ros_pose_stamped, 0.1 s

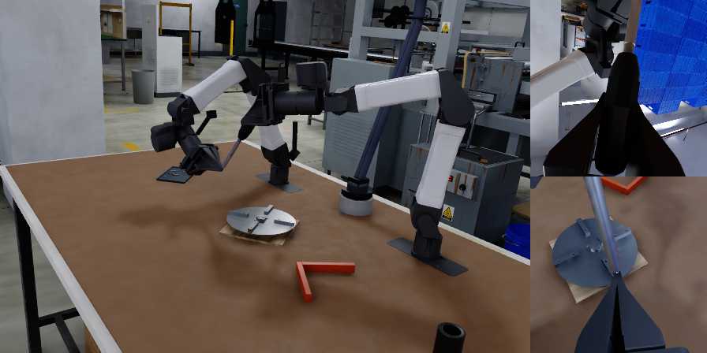R 387 -145 141, -6 85 -52, 96 19 19, 0. L 350 -79 277, 47 -87 -15, 88 47 3, 28. Camera 1032 922 531, -57 -76 -31, -81 58 6
right_pose: {position: {x: 0.3872, y: -0.1454, z: 0.1414}, orientation: {x: -0.519, y: -0.702, z: -0.371, w: 0.317}}
right_gripper: {position: 0.0000}
left_pose: {position: {x: 0.3503, y: -0.0789, z: 0.2774}, orientation: {x: 0.395, y: 0.646, z: -0.326, w: 0.565}}
left_gripper: {position: 0.0280}

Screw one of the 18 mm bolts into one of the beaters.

right_pose: {position: {x: 0.3874, y: -0.1457, z: 0.1425}, orientation: {x: -0.517, y: -0.704, z: -0.371, w: 0.315}}
left_pose: {position: {x: 0.3504, y: -0.0793, z: 0.2774}, orientation: {x: 0.396, y: 0.646, z: -0.327, w: 0.565}}
left_gripper: {position: 0.0180}
